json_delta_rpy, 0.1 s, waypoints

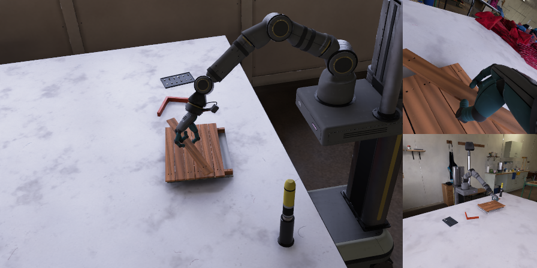R 632 107 850, -8 25 -96, 95 31 0, 17, tips 14 18 91, 14 58 92, 5 38 53. Base. Camera 724 1334 1802, -9 -80 -59, -99 16 -6

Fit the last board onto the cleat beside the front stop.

{"arm": {"position": {"x": -0.3, "y": 0.0, "z": 0.4}, "rotation": {"roll": 0.1, "pitch": -0.2, "yaw": 0.7}, "grip": 0.02, "thumb": {"thumb_x": -0.2, "thumb_y": 11.0, "thumb_z": -4.3}, "index": {"index_x": 2.4, "index_y": -12.3, "index_z": -5.7}, "middle": {"middle_x": 0.0, "middle_y": 0.0, "middle_z": -0.1}}, "base": {"forward": -51.6, "left": 12.4, "turn_left": 0.0}}
